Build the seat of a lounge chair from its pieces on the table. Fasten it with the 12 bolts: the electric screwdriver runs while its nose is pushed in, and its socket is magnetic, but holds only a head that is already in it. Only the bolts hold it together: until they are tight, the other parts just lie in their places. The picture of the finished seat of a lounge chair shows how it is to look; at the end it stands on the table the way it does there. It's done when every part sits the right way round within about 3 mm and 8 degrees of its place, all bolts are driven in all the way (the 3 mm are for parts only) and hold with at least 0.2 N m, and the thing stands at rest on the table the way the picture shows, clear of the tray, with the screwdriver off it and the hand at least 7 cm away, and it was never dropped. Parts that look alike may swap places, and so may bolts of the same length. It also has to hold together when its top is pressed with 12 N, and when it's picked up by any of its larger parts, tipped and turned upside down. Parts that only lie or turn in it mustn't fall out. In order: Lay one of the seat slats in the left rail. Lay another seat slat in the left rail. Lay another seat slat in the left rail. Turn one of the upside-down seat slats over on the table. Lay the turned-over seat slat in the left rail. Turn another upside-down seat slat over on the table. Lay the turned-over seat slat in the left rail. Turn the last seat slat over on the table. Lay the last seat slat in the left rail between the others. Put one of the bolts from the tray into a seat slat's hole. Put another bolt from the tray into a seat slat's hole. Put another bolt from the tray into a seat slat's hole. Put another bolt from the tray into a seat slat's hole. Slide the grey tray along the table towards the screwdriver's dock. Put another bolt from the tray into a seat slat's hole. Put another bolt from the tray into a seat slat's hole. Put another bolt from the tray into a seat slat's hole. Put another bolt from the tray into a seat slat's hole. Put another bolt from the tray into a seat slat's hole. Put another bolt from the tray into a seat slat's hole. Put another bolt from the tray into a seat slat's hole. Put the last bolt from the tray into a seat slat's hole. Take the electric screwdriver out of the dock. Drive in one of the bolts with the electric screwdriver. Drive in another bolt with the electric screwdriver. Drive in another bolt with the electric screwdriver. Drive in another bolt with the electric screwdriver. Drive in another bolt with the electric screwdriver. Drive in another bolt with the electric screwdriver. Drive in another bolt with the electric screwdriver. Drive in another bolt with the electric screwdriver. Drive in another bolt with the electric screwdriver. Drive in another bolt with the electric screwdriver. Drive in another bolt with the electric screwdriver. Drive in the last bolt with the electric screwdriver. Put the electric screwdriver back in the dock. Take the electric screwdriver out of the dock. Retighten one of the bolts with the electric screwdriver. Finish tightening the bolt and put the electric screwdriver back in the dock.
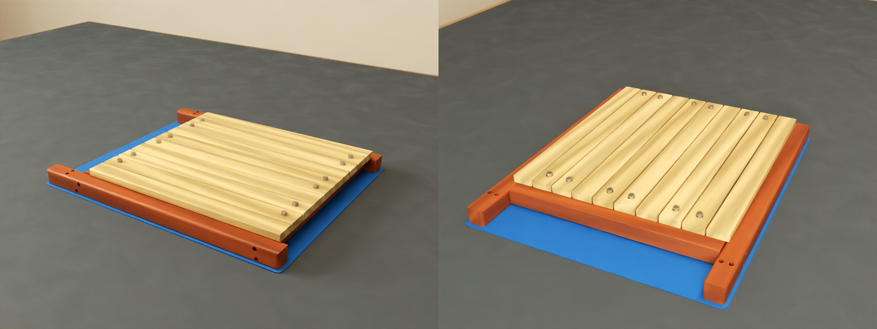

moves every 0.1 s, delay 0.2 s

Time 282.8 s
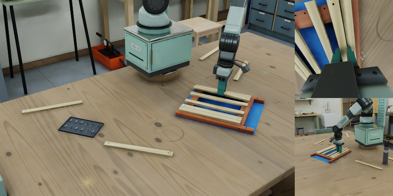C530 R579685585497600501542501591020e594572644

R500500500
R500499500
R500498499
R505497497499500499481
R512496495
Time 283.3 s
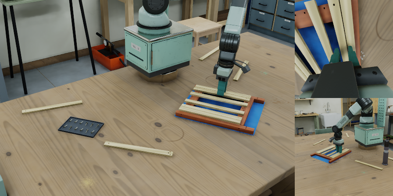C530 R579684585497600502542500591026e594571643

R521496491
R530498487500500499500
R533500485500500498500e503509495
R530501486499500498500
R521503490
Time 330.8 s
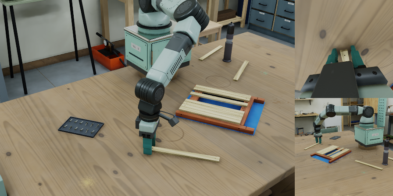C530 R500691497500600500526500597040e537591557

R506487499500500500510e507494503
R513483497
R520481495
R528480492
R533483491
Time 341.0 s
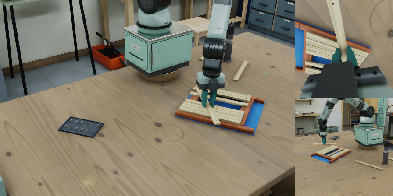C530 R557673542498600501402499480021e566550592

R511500520501480499500
R510501520500480500500
R510502520500480500500
R510502519501481500500
R509502518501481500500e502496507
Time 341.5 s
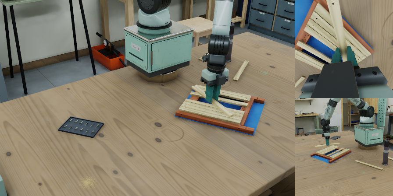C530 R562673551498600501413499450021e566547595

R508503517501480500500
R508504516501480500500
R507505513500480500500
R506507512500481500500
R504509509501484500500
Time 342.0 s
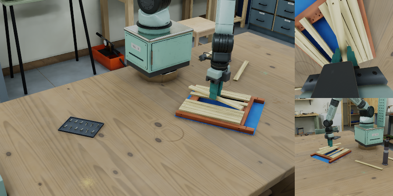C530 R567675560498600502436500423021e566544598

R504511507501487500500
R503511504500491500500
R502510502500495500500
R500507501
R500504500
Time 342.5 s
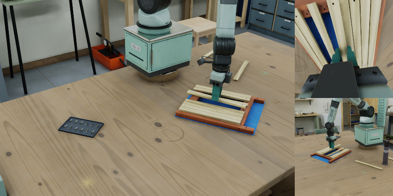C530 R569680564497600501456500410021e566546596

R500502500
hold
hold
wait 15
R500502500
R500504501
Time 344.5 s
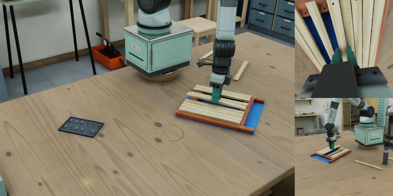C530 R569681564497600502457500410021e566548594

R500505501
R500505500
R500505499
R500505500
R500504500
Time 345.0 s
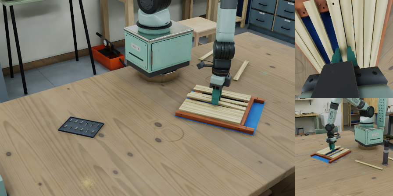C530 R569684564497600502457500410021e567549593

hold
hold
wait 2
R500501500500500500515
R500501500500500500506
R499501499
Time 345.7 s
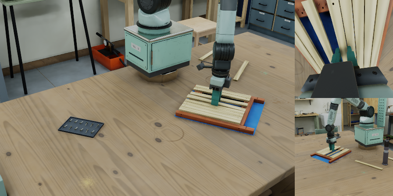C530 R569685564497600502457500410021e567550592

R499500499
R501498500500500500480
R506496497
R514496493
R524497490500500499500
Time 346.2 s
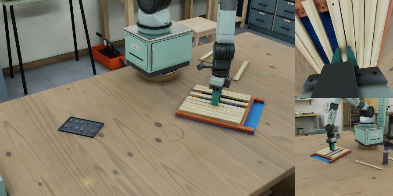C530 R569684564497600501457500410005e567550593

R531498486499499498500
R532499486e514511509
R527501487499500499500
R520503491
R510505495500500499500
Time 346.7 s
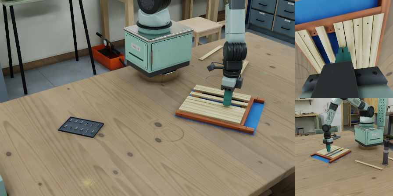C530 R582683558499600500458500409003e574554597

R505506499
R501504499
R500503500
hold
hold
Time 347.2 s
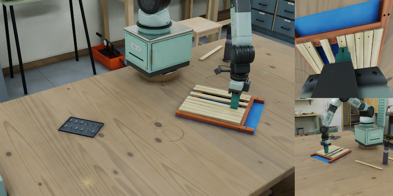C530 R586685556500600500458500409003e574557597

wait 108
R500502500
R500501500
R500498501
R501493504500502500500
R503488508500504500500
R506485517500508500500e505487521
R508484526500512500540
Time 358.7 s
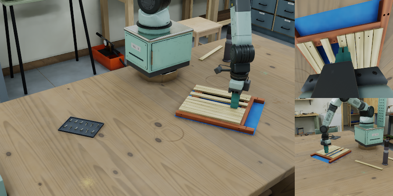C530 R586684556500600500457500410003e574556597

R512486537500515500540
R515488545500517500540
R517490551500518500528
R517493552500518500500
R518495552500518500500e509495548
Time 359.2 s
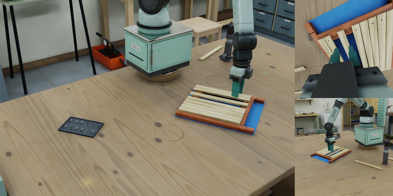C530 R593676574500600500436500423043e579547616

R518496552501518500500
R519496556501519500500
R518497555500519500500
R518498555500519500500
R517498552500518500500
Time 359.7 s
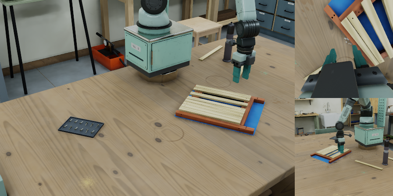C530 R601673598501600500416500446050e582545636

R518499554501518500500e497506551
R517500551500518500500
R518501552500518500500
R518501551500518500500
R518503553501518500500
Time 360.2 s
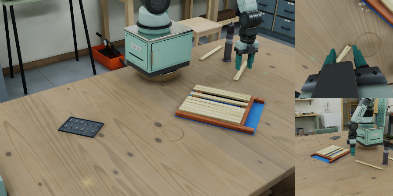C530 R611673626500600500403500476050e581547662

R518503555500519500500
R518504553500519500500
R518505554500519500500e488520539
R517507552501519500500
R516509550501519500500
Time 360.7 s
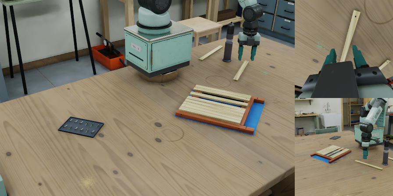C530 R621674653500600499400500509050e576554684

R514511541500517500500
R512513534500515499500
R508513523500511499500e497519514
R504512515500507500500
R502508507
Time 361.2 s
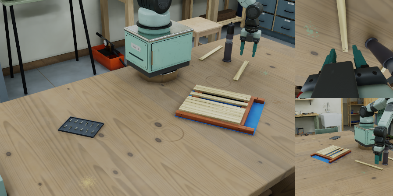C530 R629679676500600499408500539050e573566698

R501505503
R501502501501501499500
hold
R500500499500500500500
R500500500
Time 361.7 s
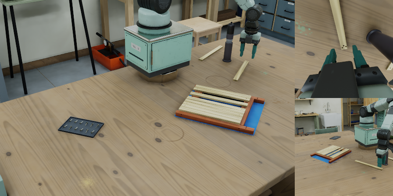C530 R630683680500600500411500545050e572570701

hold
hold
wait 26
R500501500500500500497
R500504500
R500507500500500500497
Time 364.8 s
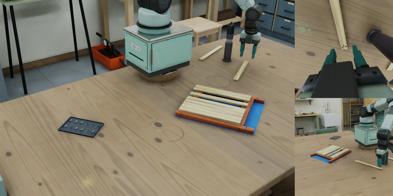C530 R630683680500600500411500545050e573570701

R500512500
R499516500500500500497
R499516500
R500513500500500500497
R500509500
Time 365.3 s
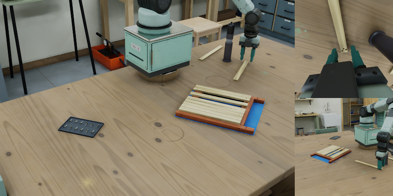C530 R630689680500600500411500545041e574574700

R500506500
hold
hold
R500500500500500500497
hold
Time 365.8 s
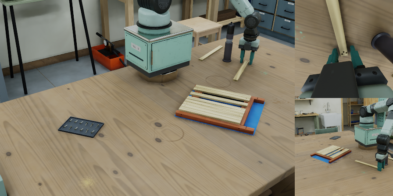C530 R630692680500600500411500545038e575576700

R500500500500500500497
hold
R500500500500500500497
hold
R500500500500500500497
